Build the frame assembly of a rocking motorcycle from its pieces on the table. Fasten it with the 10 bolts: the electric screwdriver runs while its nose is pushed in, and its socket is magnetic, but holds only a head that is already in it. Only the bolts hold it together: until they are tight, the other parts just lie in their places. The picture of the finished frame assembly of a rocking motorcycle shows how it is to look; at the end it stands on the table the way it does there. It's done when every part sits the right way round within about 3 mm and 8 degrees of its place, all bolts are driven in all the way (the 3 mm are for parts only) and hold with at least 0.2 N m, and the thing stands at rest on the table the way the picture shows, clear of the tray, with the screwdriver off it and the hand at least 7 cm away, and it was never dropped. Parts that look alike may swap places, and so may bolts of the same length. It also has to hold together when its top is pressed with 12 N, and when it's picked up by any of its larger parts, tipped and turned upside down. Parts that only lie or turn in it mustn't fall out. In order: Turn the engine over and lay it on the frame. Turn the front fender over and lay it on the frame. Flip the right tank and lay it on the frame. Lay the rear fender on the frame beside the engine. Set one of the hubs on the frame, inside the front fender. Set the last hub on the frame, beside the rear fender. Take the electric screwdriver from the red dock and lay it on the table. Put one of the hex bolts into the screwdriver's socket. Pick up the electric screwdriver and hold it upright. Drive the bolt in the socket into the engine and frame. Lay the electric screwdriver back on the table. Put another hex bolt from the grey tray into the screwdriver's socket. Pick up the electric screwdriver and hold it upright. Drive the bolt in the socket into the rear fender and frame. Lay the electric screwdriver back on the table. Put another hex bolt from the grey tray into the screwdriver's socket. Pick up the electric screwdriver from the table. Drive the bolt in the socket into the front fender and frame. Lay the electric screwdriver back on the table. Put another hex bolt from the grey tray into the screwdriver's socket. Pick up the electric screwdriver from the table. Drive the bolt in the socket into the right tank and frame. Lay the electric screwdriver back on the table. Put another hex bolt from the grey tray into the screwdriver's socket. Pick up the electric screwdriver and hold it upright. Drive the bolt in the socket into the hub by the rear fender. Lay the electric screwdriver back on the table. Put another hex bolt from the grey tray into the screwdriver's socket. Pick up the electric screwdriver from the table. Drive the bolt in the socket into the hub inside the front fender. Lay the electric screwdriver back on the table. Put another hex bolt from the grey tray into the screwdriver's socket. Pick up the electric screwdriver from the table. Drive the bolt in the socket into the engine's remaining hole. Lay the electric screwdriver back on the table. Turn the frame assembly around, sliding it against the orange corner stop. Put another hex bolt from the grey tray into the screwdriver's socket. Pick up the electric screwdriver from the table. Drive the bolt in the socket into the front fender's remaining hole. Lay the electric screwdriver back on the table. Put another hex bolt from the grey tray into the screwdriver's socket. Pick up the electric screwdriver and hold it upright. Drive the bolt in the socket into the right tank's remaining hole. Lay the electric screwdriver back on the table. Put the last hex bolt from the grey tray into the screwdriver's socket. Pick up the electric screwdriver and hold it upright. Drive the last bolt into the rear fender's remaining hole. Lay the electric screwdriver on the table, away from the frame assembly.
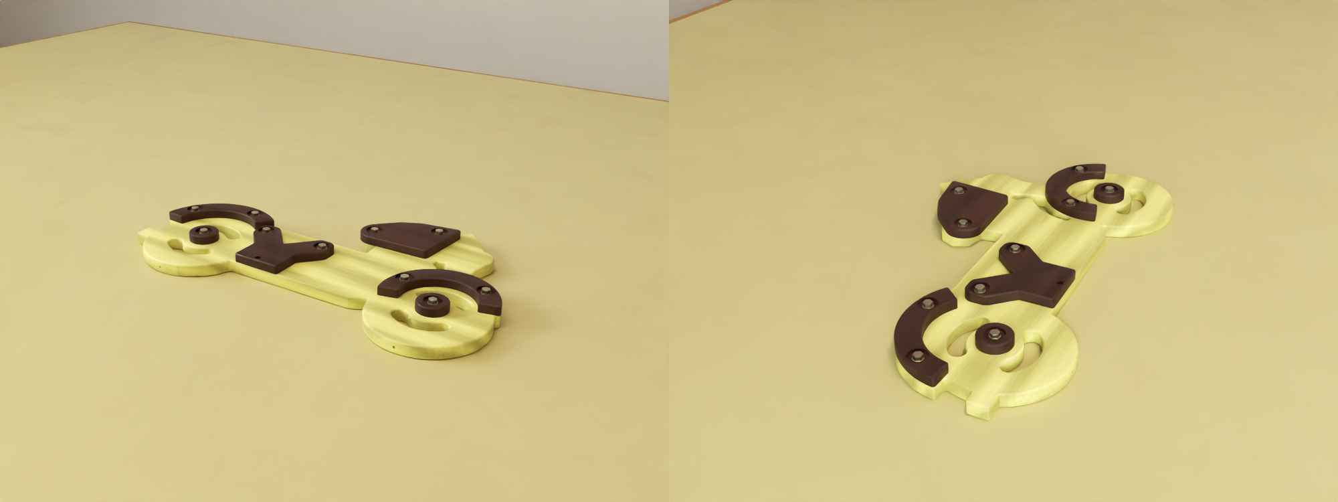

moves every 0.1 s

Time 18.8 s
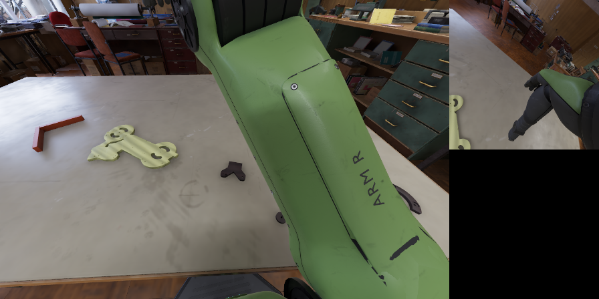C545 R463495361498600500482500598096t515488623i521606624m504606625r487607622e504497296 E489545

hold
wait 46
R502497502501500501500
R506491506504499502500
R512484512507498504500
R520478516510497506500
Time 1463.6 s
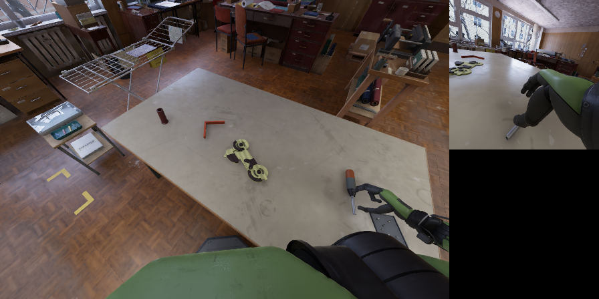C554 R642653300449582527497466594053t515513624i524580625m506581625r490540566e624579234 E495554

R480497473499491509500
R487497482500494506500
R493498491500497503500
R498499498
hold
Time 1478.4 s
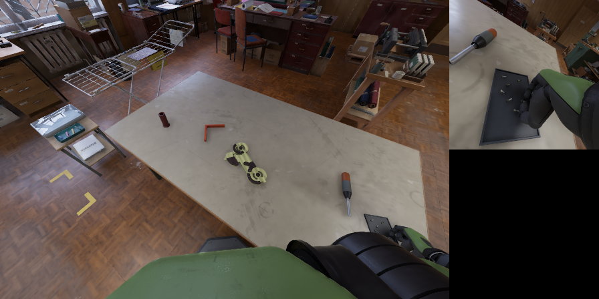C554 R676678269490599510557498582003t517534605i518560607m506544574r490540566e621583225 E495554

Rm500500497r500500497
R500500500i500497499m500500497r500500497
Rt500502500i500497500m500500497r500500497
Rt500502500i500498500m500500497r500500497
Rm500500497r500500497
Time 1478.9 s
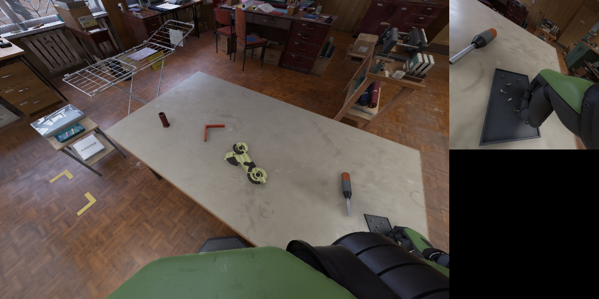C554 R676679269490599510557498582000t518540604i519555606m506544568r490540561e621583225 E495554

Rt500503499i500496499m500500497r500501497
Rt500502500i500497500m500500497r500501497
Rt500497502i500502502m500500497
Rm500500501r500500502
Rm500500505r500500505
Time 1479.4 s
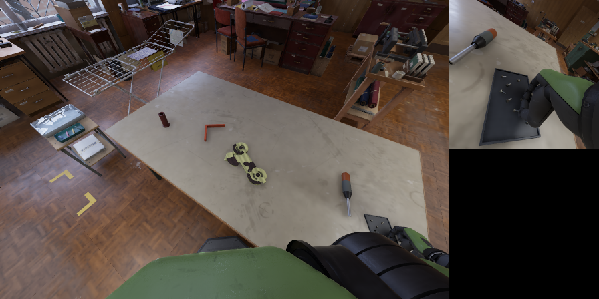C554 R676678269490599510557498582000t518539605i519554607m506544564r490541557e621583225 E495554

R499501500t499496501i499504501m500500506r500499505
Rt499497501m500500505r500499504
Rt500502501i500497501m500500506r500499505
Rt500504501
hold
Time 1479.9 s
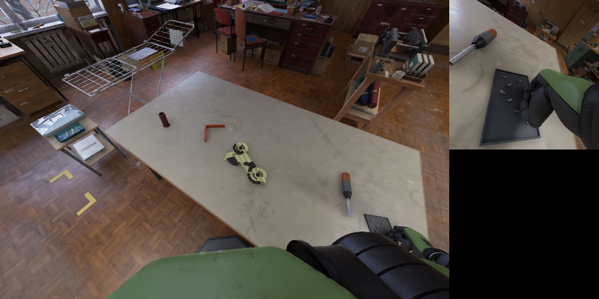C554 R676678269490599510557498582000t518539606i519554608m507543574r490540566e621583225 E495554

Rt500504501i500497500
Rt500500499i500498499m500500499
Rt501502498i501496498m500500497r500500497
Rt501504497i501494496
R499501499m500500497r500500497
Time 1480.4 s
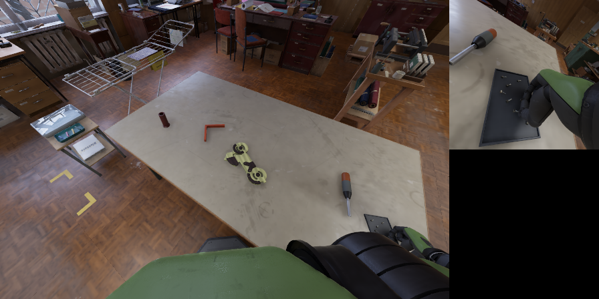C554 R676678269489599510557498582000t518540605i519553607m507543572r490540564e621583225 E495554

Rm500500497r500500497
Rt500503499i501497499m500500497r500500497
R499497500499499501500t500502499m500500497r500500497
R499491500498498503500m500500497r500501498
R500484500499497505500t500503499
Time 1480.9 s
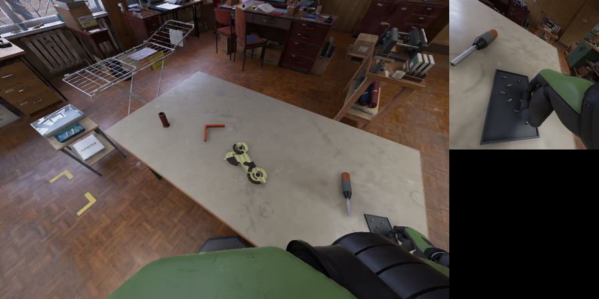C554 R676677269487599508556500583000t518540606i520552608m507544567r490540560e622580225 E495554

R500479500501495507500t500504498i500496498m500501498r500501498
R499479500503494508500m500501498r500501498
R499480500503494507500m500501498
R500486500502496505500r500501499
R500493500
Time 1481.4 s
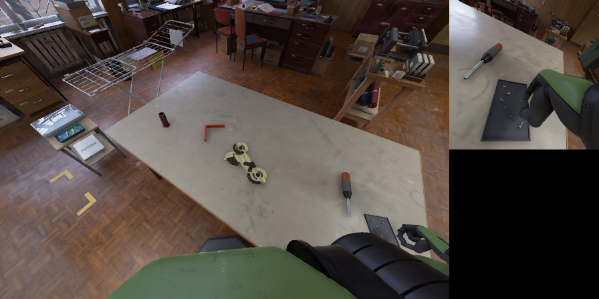C554 R675667269475596510548504587000t517540606i519552608m507545564r490542557e624576227 E495554

hold
Rt501503499
Ri501497498
hold
hold
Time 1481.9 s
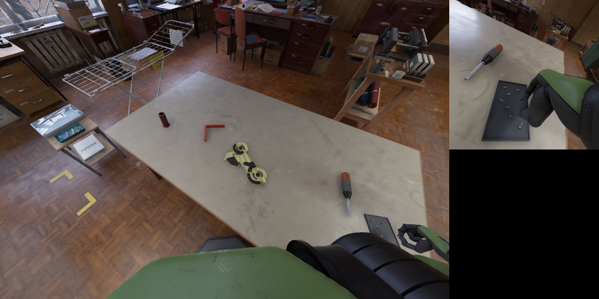C554 R675667269475596510548504588000t518540606i519552608m507545564r490542557e624576227 E495554

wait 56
Rt501504498
hold
hold
hold
hold
hold
hold
hold
hold
hold
hold
hold
hold
hold
hold
hold
hold
hold
hold
hold
hold
hold
hold
hold
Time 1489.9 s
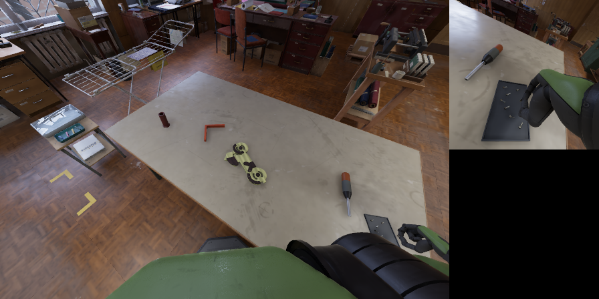C554 R675667269475596510548504588000t518540606i520553608m507545564r490542557e624576227 E495554

R499500503
R495502512501498499500
R489503523501497499500
R483503534501495499500
R478501541501494498500
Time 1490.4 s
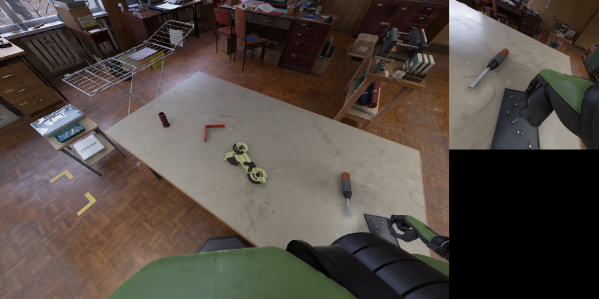C554 R670668280476597510543502590000t518540606i520553608m507545564r490542557e625575229 E495554

R474500545501493497500
R472499545501493497500
R470498545501494495500
R469498544500495493500
R469497540500497492500
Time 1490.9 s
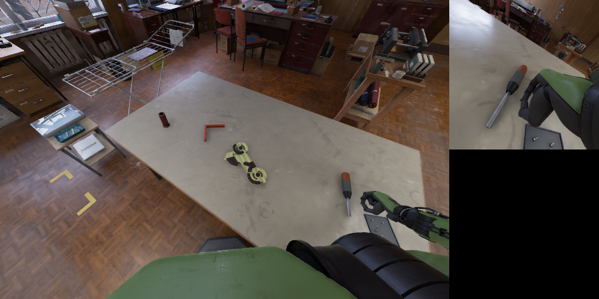C554 R656668300482598508534498594000t518540606i520553608m507545564r490542557e627570235 E495554

R470496535500498491500
R475498527500502490500
R481499519500506489500
R484500514502510491500
R484500513504513493500
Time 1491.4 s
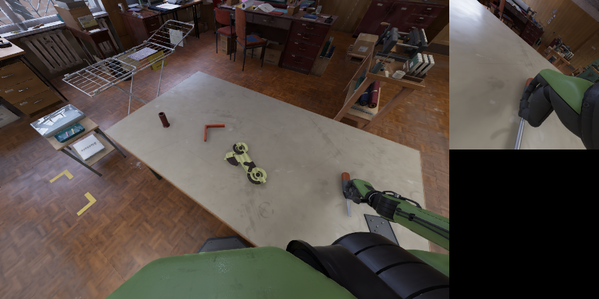C554 R645667314500600509539491591000t518540606i520552608m507545564r490542557e627569238 E495554

R481501514506515496500
R478500516507516499500
R475500519508516502500
R473500521508516504500
R470501521507517506500
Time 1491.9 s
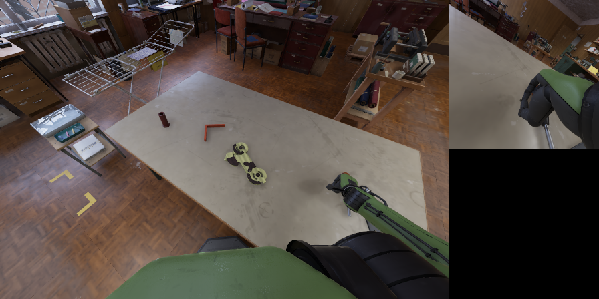C554 R631667324504598521566482573000t518540606i520552608m507545564r490542557e621586233 E495554

R469501520506516506500
R471499518504513506500
R475498515502510505500
R485499508501506503500
hold
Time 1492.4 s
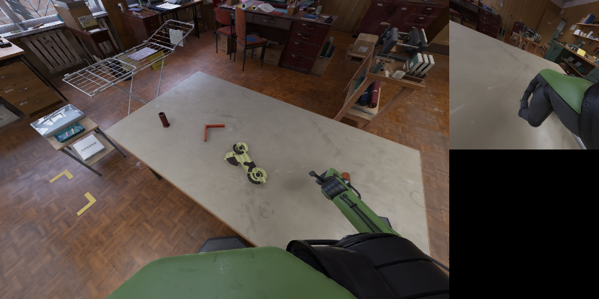C554 R620667331500597525580485558000t518540606i520552608m507545564r490542557e610602234 E495554

hold
hold
hold
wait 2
R501499499 B500500495
R505499494500501500500 B500500485
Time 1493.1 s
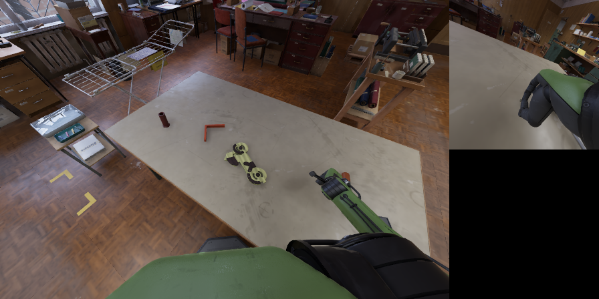C554 R620667331500597525580485558000t518540606i520552608m507545564r490542557e610602234 E495554

R512500486500503500500 B500500470
R519500479500505500500 B500500456
R522499474500506500500 B500500443
R521499474499506500500 B500500434
R518499478499506500500 B500500427
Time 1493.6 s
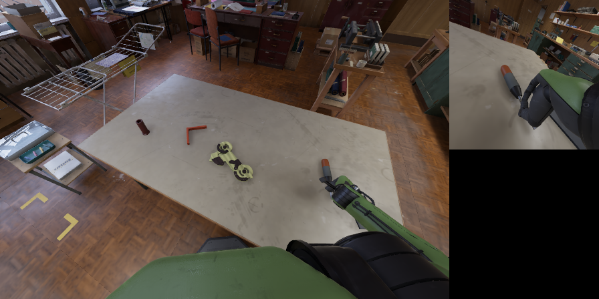C554 R628667322501597525584485552000t518540606i520552608m507545564r490542557e618591228 E495554

R514500482500505500500 B500500423
R509500487500503500500 B500500422
R505500493 B500500425
R500500499 B500500429
R496499505 B500500436
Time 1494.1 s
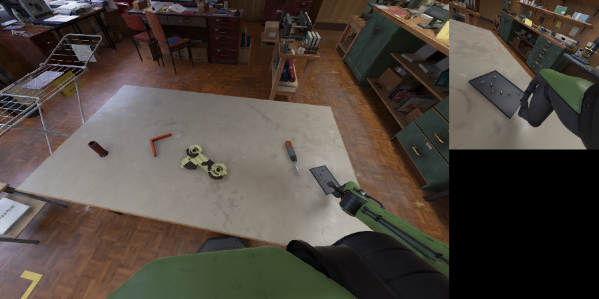C554 R633667315502597524587486548000t518540606i520552608m507545564r490542557e621584231 E495554

R491500511500498499500 B500500446
R487500516500496499500 B500500459
R483500521501495500500 B500500473
R479500526501494500500 B500500487
R477500527501494499500
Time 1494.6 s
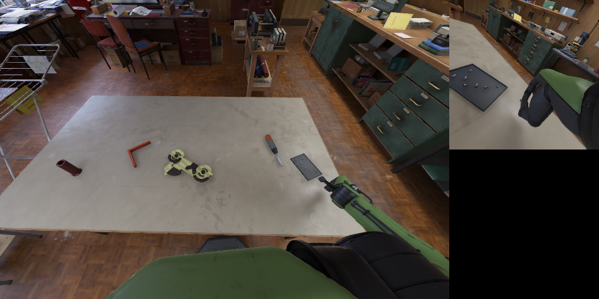C554 R626667324501597525583485553000t518540606i520552608m507545564r490542557e615595232 E495554

R480500523500494499500
R486500515500496500500
R493500508501498500500
hold
hold
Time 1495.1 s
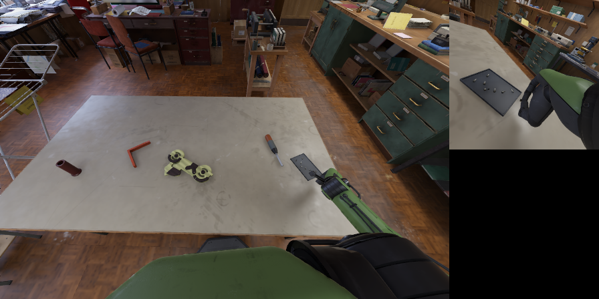C554 R620667331500597525580485558000t518540606i520552608m507545564r490542557e610602234 E495554

R500500499500500500500
hold
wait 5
R498500501500501500500
R494501504500505502500
R487501508500509504500
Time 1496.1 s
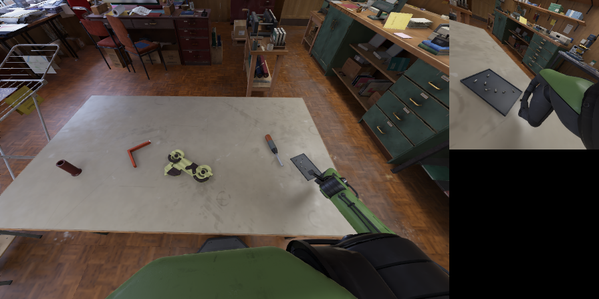C554 R618667332499597525583486554000t518540606i520552608m507545564r490542557e609604235 E495554

R478502512499513506500
R469502515498514508500
R460501518498514511500
R455500519497512512500
R453501519496511513500i500497499
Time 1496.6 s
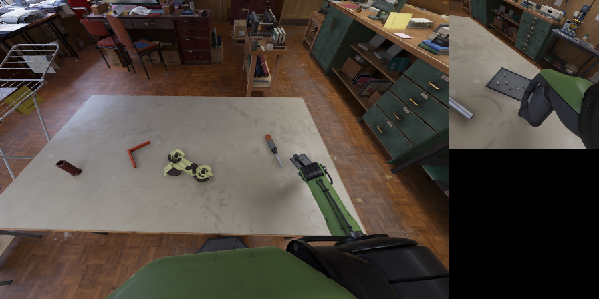C554 R599668340488597522594504534000t518540606i520552608m507545564r490542557e593618245 E495554

R455505519495509513500
R459513518495508512500
R467518515495506510500
R479516513496504507500
R489510511498502504500
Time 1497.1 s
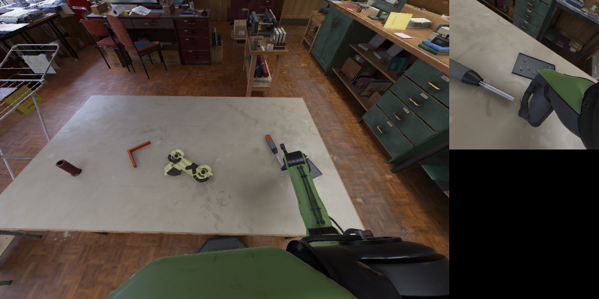C554 R582674348473595517595523522000t518540606i519552608m507545564r490542557e576625259 E495554

R495505506
hold
hold
hold
hold
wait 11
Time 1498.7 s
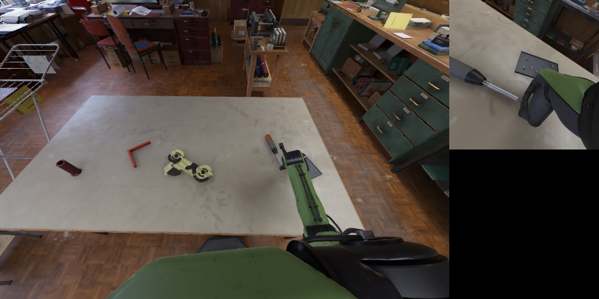C554 R582675349472595517595524521000t518540606i519552608m507545564r490542557e575625261 E495554

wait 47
R500499501
R500499503500500500500
R499500504
R499500503
R499500502
